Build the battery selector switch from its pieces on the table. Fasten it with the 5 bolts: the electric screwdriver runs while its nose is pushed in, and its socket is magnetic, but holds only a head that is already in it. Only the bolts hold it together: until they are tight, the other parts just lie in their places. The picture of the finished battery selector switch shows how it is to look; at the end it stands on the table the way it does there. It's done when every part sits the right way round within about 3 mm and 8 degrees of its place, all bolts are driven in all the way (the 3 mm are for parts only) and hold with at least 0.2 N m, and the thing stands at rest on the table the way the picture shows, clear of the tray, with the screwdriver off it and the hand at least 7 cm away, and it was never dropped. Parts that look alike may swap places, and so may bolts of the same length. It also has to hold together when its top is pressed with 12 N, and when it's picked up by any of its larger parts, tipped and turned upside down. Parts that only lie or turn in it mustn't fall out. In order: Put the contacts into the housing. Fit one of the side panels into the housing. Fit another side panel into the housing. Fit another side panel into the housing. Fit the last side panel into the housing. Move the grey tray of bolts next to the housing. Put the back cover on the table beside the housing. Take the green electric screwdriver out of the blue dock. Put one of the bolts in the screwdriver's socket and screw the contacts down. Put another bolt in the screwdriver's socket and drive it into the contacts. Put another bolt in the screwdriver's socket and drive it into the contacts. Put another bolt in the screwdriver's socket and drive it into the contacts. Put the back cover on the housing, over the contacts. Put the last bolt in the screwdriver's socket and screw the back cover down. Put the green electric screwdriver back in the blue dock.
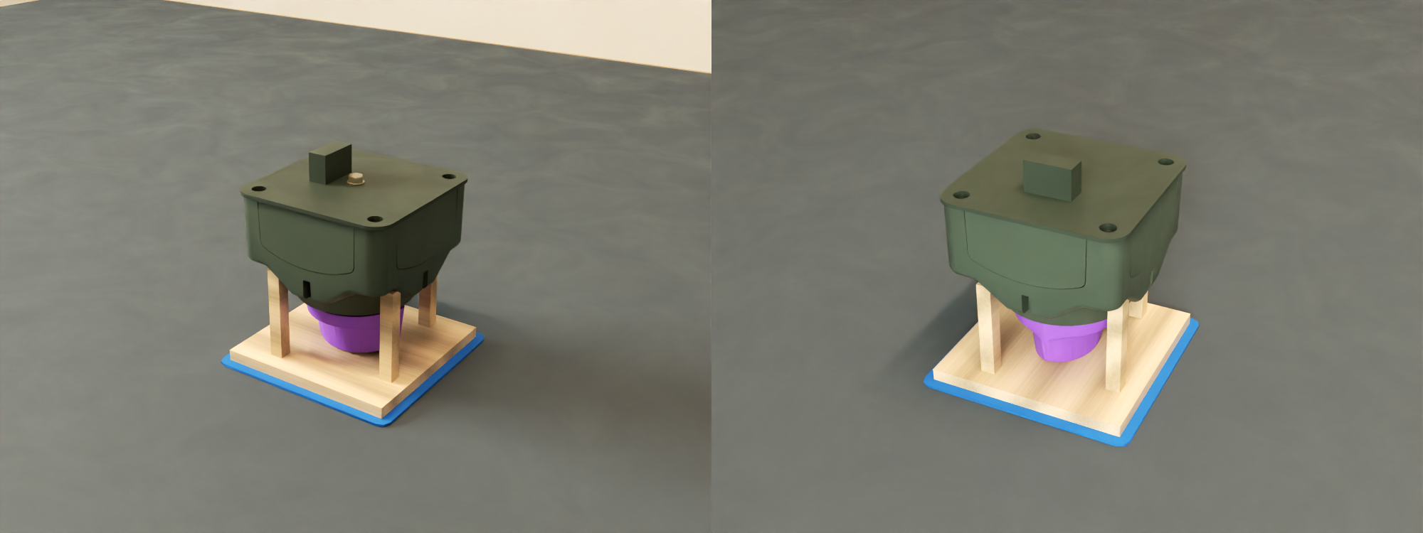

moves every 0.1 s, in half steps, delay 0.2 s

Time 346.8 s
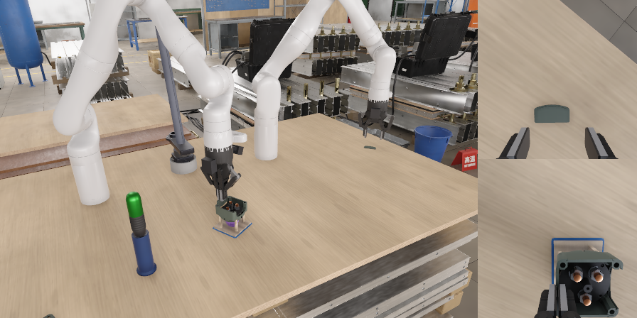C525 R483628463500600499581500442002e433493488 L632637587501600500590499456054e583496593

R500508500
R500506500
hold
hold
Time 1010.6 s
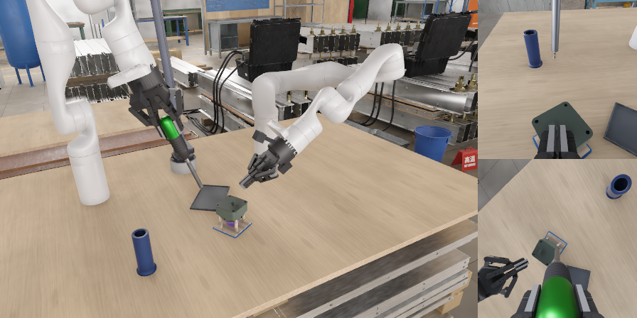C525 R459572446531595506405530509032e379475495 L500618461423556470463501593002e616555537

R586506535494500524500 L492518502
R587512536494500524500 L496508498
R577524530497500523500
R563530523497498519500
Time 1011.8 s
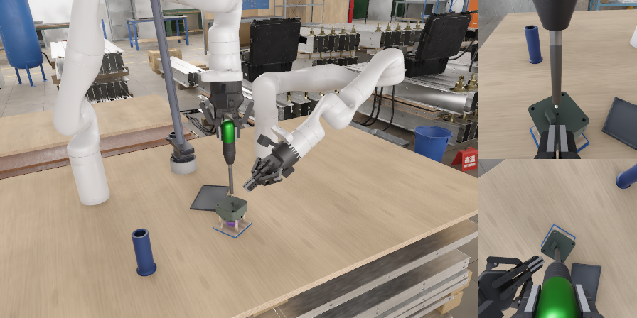C525 R490581458500600499400500508032e418485487 L502621463423555467462501592002e619559542

hold
hold
hold
hold
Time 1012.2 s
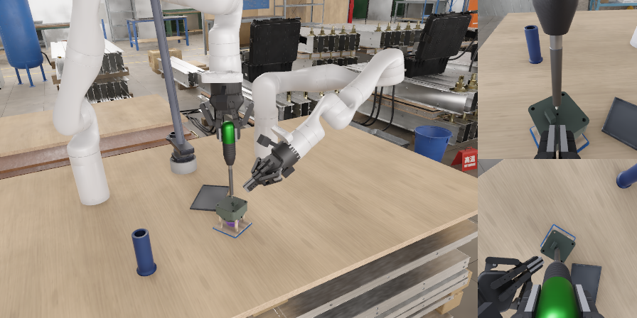C525 R490581458500600499400500508032e419485487 L502621463423554467462501592002e619559542

hold
hold
hold
hold
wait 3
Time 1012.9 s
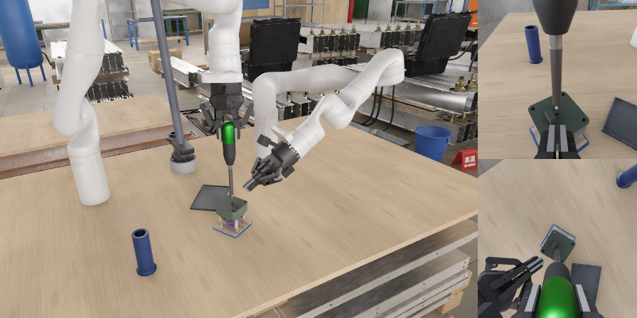C525 R490581458500600499400500508032e418485487 L502621463423554467462501592002e619559542

hold
hold
hold
hold
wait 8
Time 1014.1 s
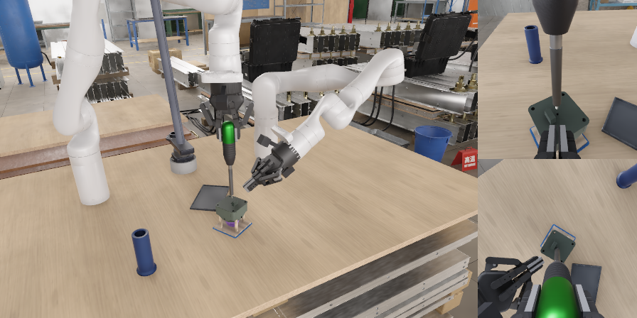C525 R490581458500600499400500508032e418485487 L502621463423554467462501592002e619559542

hold
hold
hold
hold
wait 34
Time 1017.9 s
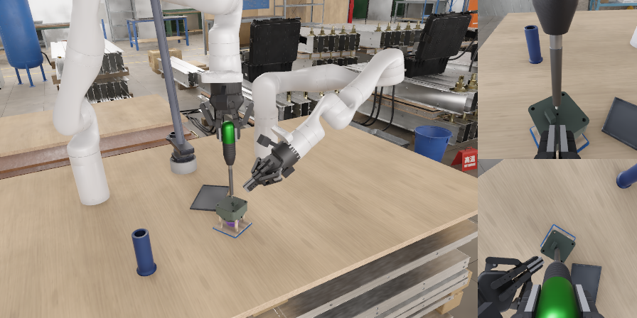C525 R490581458500600499400500508032e418485487 L502621463423554467462501592002e619559542

hold
hold
hold
hold
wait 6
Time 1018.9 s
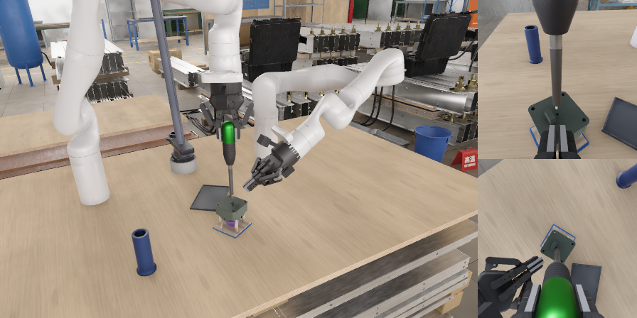C525 R490581458500600499400500508032e418485487 L502621463423554467462501592002e619559542

hold
hold
hold
hold
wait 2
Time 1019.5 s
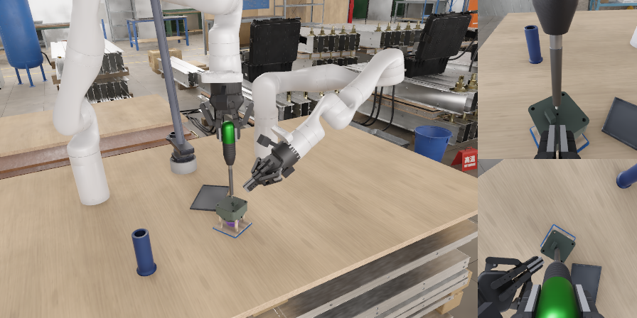C525 R490581458500600499400500508032e418485487 L502621463423554467462501592002e619559542

hold
hold
hold
hold
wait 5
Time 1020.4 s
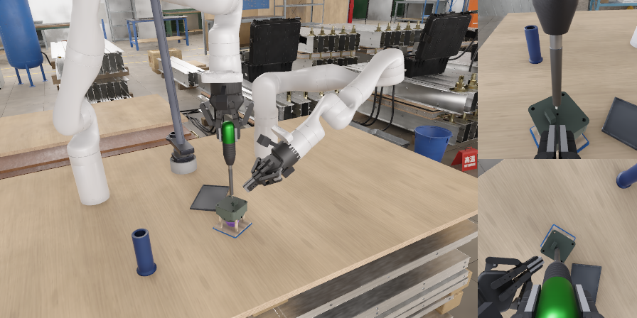C525 R490581458500600499400500508032e418485487 L502621463423554467462501592002e619559542

hold
hold
hold
hold
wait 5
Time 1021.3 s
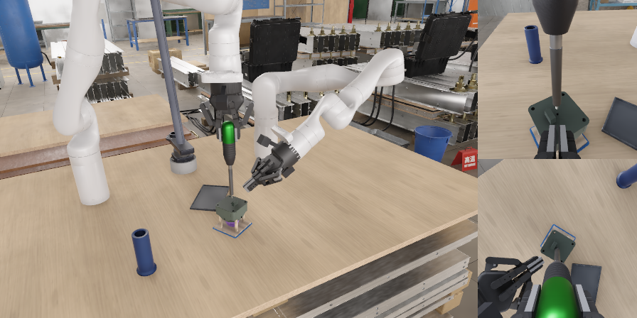C525 R490581458500600499400500508032e418485487 L502621463423554467462501592002e619559542

hold
hold
hold
hold
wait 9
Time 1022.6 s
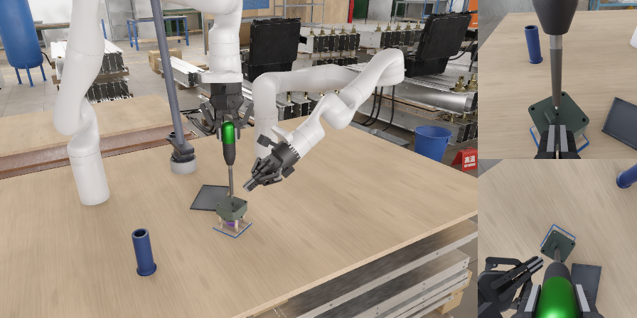C525 R490581458500600499400500508032e418485487 L502621463423554467462501592002e619559542

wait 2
R500500500
R500504500
R497508501
R497508501
R498506499
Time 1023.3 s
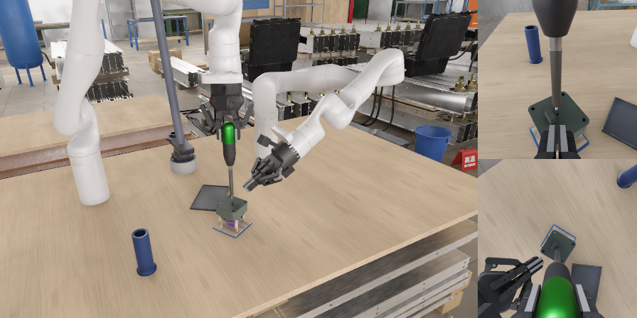C525 R490582458500600499400500508032e419485487 L502621463423554467462501592002e619559542

R501506498
R500508500
R500506500
R499502502
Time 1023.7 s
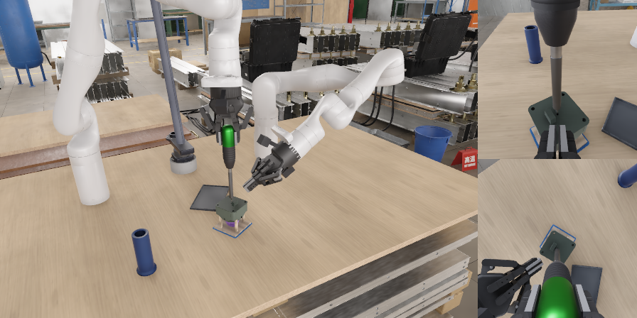C525 R490584458500600499400500508032e419485487 L502621463423554467462501592002e619559542

hold
R499500502
R500500500
R500502500
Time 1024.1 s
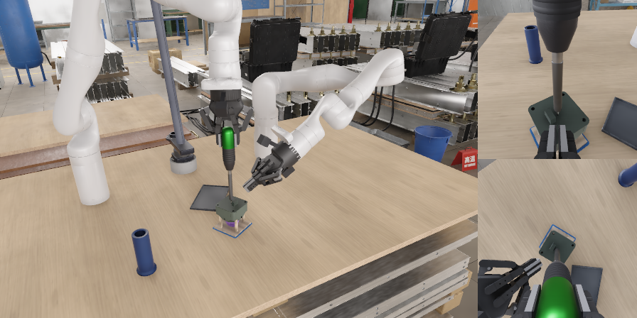C525 R490585458500600499400500508032e419486487 L502621463423554467462501592002e619559542

R500504500
R500504500
R500504500
R501502498
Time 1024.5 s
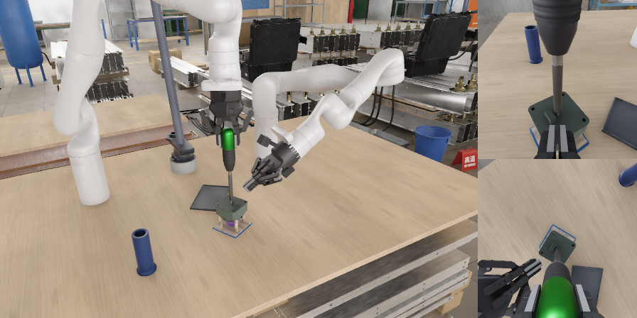C525 R490586458500600499400500508032e419486487 L502621463423554467462501592002e619559542

hold
hold
R500498500
hold
hold
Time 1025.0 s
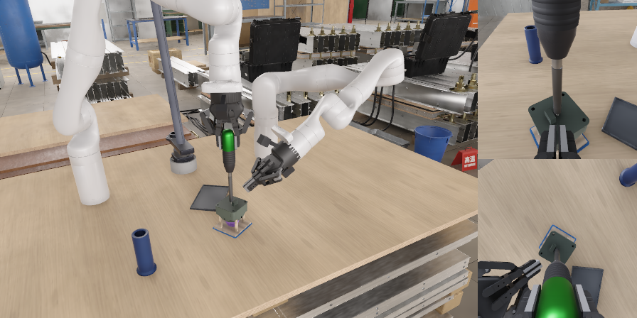C525 R490587458500600499400500508032e419486487 L502621463423554467462501592002e619559542

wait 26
R500500500
R500504500
R500506500
R498506499
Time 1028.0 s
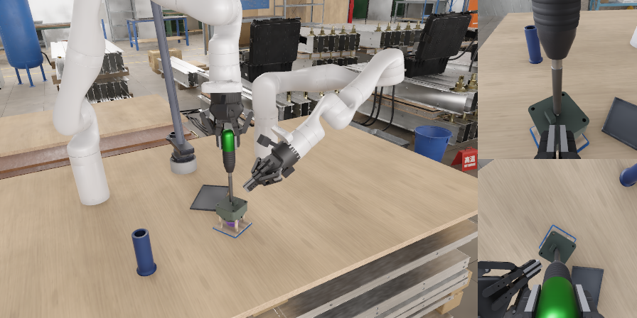C525 R490587458500600499400500508032e419486487 L502621463423554467462501592002e619559542

R498508499
R498510499
R500510500
hold
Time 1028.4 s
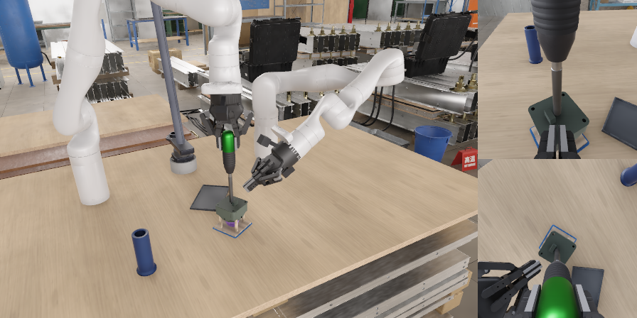C525 R490587458500600499400500508032e419486486 L502621463423554467462501592002e619559542

R499510502
R497510501
R497510501
hold
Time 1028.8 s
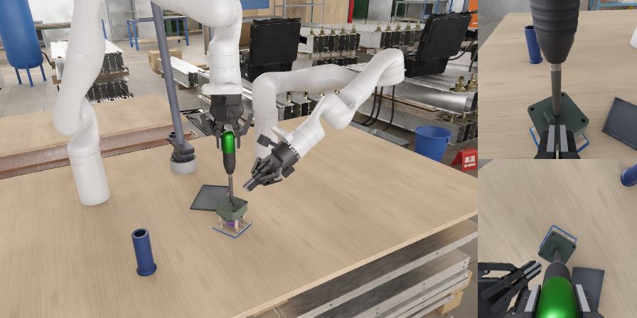C525 R490588458500600499400500508032e420486486 L502621463423554467462501592002e619559542

hold
R499512502
hold
hold
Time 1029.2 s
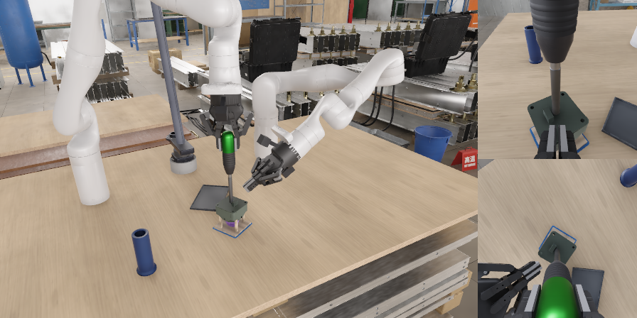C525 R490588458500600499400500508032e420486487 L502621463423554467462501592002e619559542

hold
R497510501
hold
hold
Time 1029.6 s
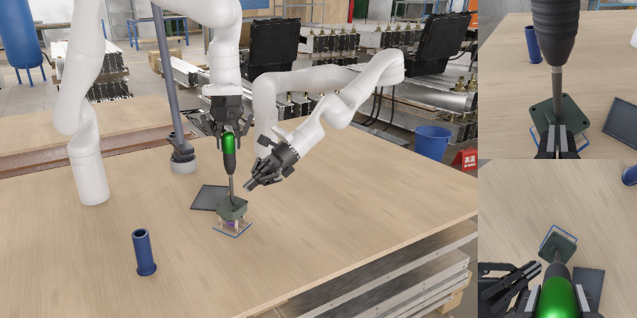C525 R490588458501600499400501508032e420486486 L502621463423554467462501592002e619559542

R494512499
hold
hold
R496508500
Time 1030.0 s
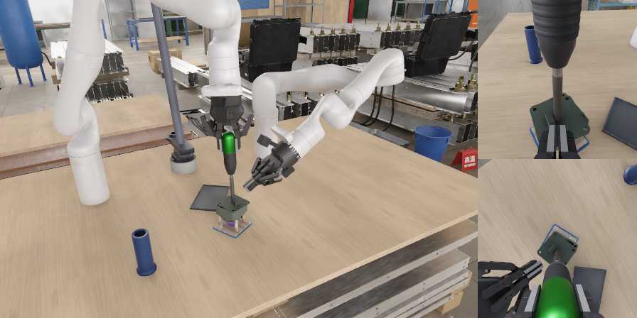C525 R490589458502600499400502508032e419486486 L502621463423554467462501592002e619559542

L496504498
L491510495
L485516494
L481522492
L482522495
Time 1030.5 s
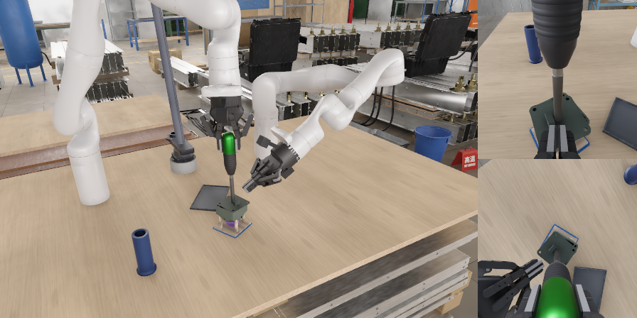C525 R490589458502600499400502508032e419486486 L501622462423555467462501592002e619560540

R496510498 L490518497
L496512500
L498510499
L498508499
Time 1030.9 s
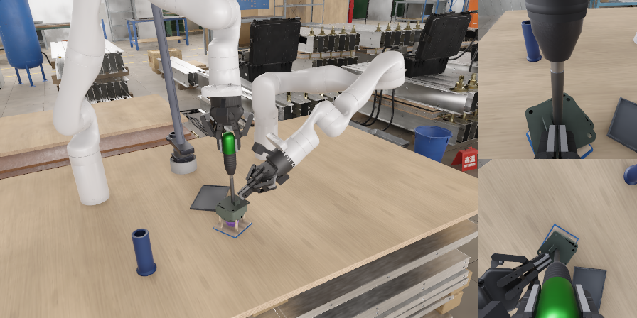C525 R490589458502600499400502508032e419486486 L498627461423554468462501592002e617561536

R496510500 L500506500
L500508500
L502508501
hold
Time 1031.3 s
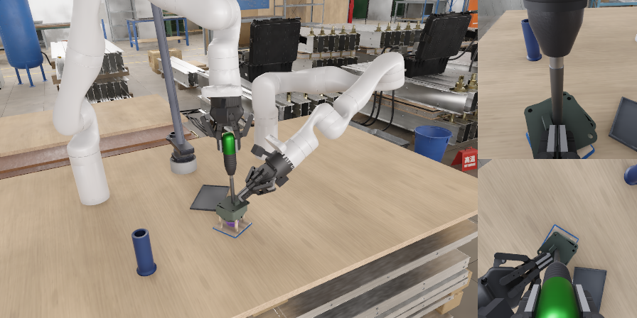C525 R490589458502600499400502508032e419486486 L498628461423554467462501592001e617562536

hold
hold
hold
hold
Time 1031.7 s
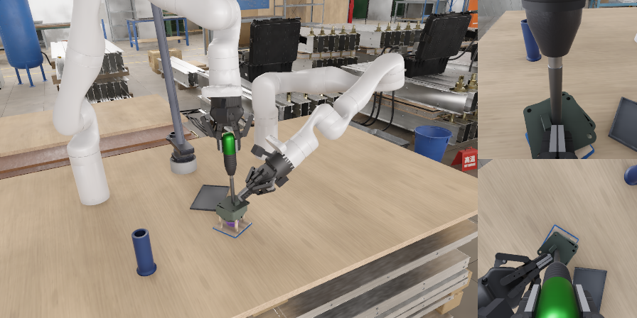C525 R490589458502600499400502508032e419486486 L497628461422554467462501592000e617562536

hold
hold
hold
hold
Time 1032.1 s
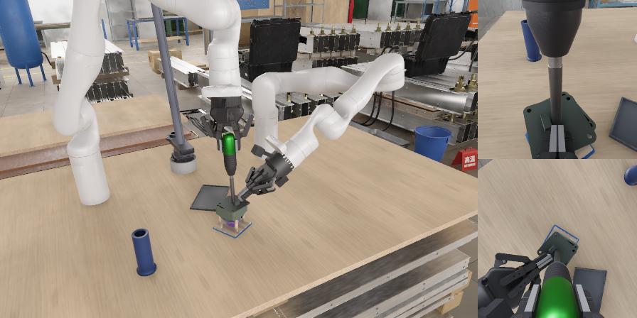C525 R490589458502600499400502507032e419486487 L498628461422554467462501592000e617562536

hold
hold
hold
hold
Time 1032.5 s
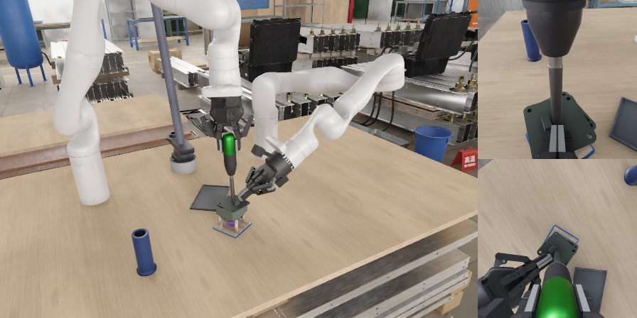C525 R490589458502600499400502508032e419486486 L498628461422554467462501592000e617562536

hold
R495510502
hold
hold
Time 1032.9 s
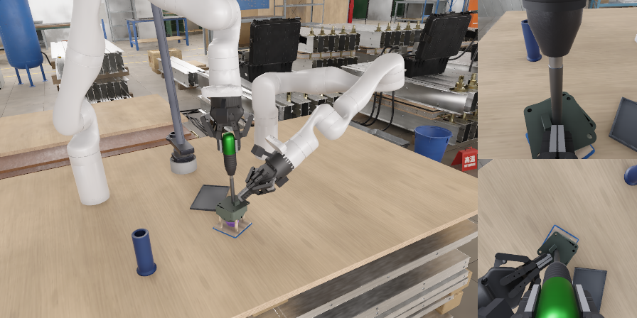C525 R490589458502600499400502508032e419486486 L498628461422554467462501592000e617562536

hold
hold
hold
hold
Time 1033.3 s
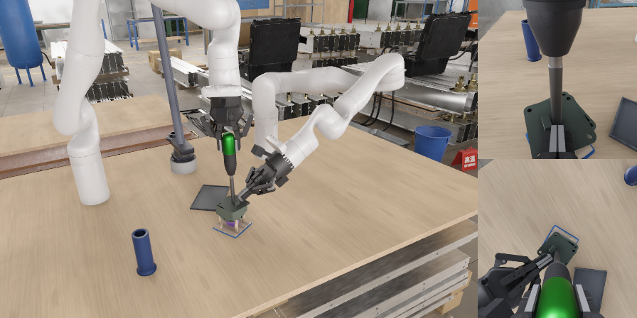C525 R490589458502600499400502508032e419486487 L498628461422554467462501592000e617562536

hold
hold
hold
hold
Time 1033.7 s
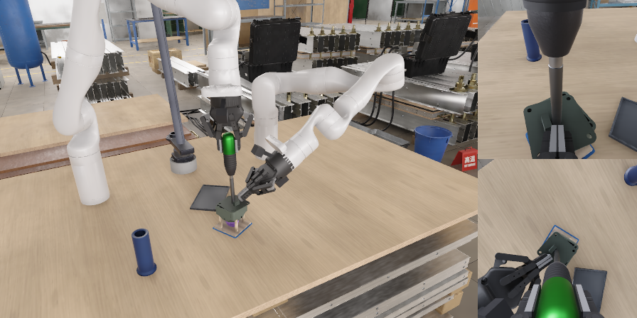C525 R490589458502600499400502508032e419486487 L498628461422554467462501592000e617562536

hold
hold
hold
hold
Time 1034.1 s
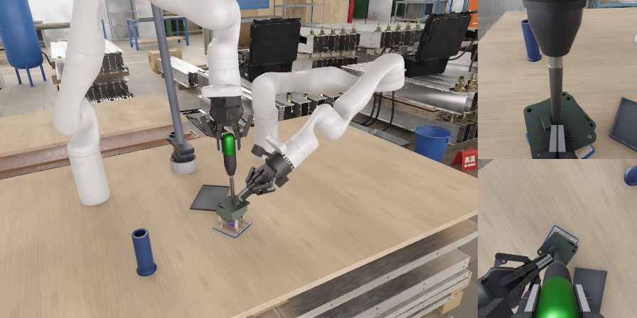C525 R490589458502600499400502508032e419486487 L498628461422554467462501592000e617562536

hold
hold
R496512500
R496512500
